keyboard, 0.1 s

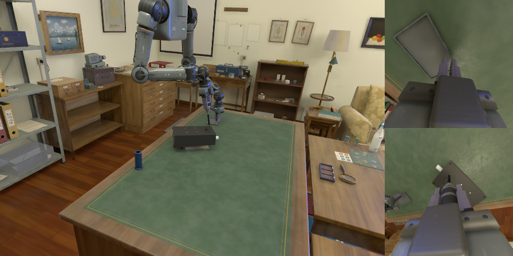R 116 448 1404, 20 98 0, -48 10 -87, 37. L 248 711 1849, 5 100 4, 60 0 -80, 10. Base. Camera 750, 2 40 92, 100 -5 0

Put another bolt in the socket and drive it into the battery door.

R> d4 w1 i1 e7 j3 x10
